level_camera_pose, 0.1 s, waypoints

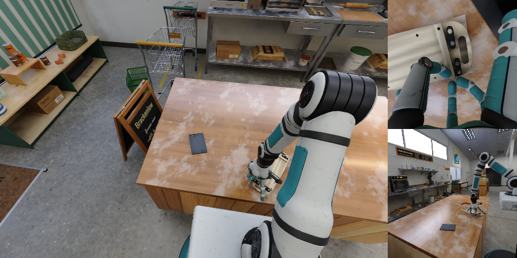R 331 869 359, 5 100 -6, -95 7 30, 16, tips 0 -16 133, 113 -37 129, 9 13 133, -9 13 132, -111 -36 131. Base. Camera 900, 0 78 62, 100 0 0
R583717340505600494405507530016t500500500i500500500m500500500r500500500l500500500 B500500500

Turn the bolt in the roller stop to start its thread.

R583718340506600494405507531016i501500499l499499499 B500501500
